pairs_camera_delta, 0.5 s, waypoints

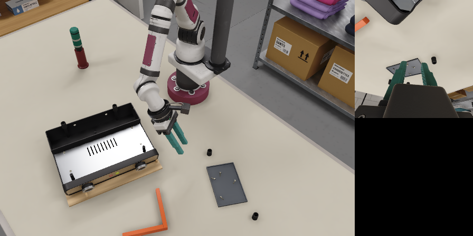R 14 88 1057, 41 70 59, 33 -71 62, 30. Camera 970, 1 -65 -76

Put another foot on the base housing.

position x=+86 y=-1 z=+67 rotation rx=+1.4 ry=-14.6 rz=-7.7
